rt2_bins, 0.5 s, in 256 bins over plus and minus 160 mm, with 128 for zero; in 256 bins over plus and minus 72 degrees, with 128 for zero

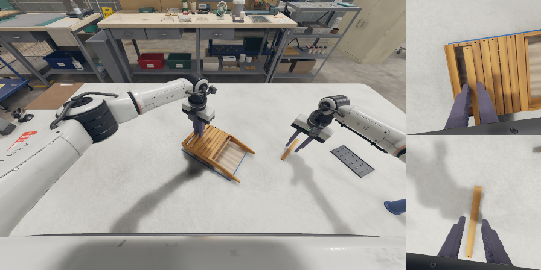R 507 -439 35, 0 0 -100, 74 68 0, 34. L 549 19 87, 0 0 -100, -57 -82 0, 16. Base. Head 0 52. Camera 145 0 591, 62 0 -79, 0 -100 0

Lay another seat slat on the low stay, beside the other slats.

0 128 128 128 128 128 128 187 135 124 125 128 128 128 232 128 128 128 128 128
